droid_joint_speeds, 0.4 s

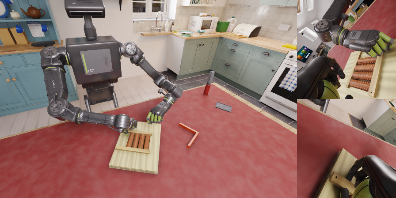R joints 60 4 -77 65 97 -83 -91, 387 76 21, 0 4 -100, -83 56 2, 7, tips 18 31 107, 18 61 108, 7 45 63, -10 43 56, -22 42 51. L joints 20 40 -12 100 88 -73 -65, 468 205 110, 25 -26 -93, -15 94 -31, 22, tips 16 -21 107, 17 -72 108, 6 -44 74, -10 -40 66, -21 -39 59. Torso joints 405. Base. Camera 944 -78 681, -72 37 -58, 43 90 3

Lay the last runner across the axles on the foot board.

[0.00, 0.00, 0.00, 0.00, 0.00, 0.00, 0.00, 0.85, -0.002, -0.020, 0.006, -0.002, 0.021, 0.004, 0.000, 0.000, 0.000, 0.000, 0.000, 0.000, 0.000, 0.000, 0.000, 0.00, 0.00, 0.00, 0.00, 0.00, 0.00, 0.00, 0.77, 0.000, 0.000, 0.000, 0.000, 0.000, 0.000, 0.000, 0.000, 0.000, 0.000, 0.000, 0.000, 0.000, 0.000, 0.000, 0.000, 0.000, 0.000, 0.000]
